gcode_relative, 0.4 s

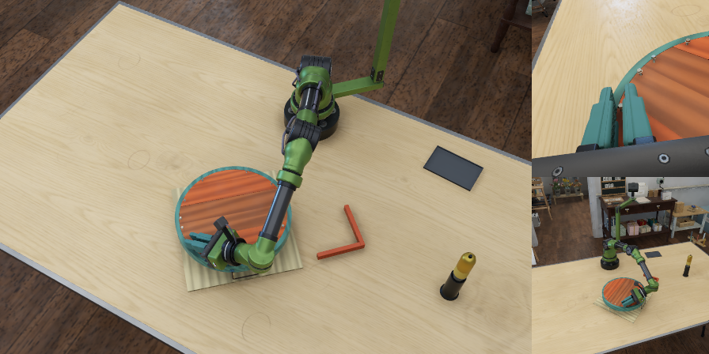R 367 -443 97, -64 -64 -42, -71 71 -1, 12. Camera 1132 -463 1468, -54 15 -83, 28 96 -1

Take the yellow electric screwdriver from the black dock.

G91 G1 X7.9 Y14.4 Z16.9 A-0.2 B-4.5 C-2.5 S52.0
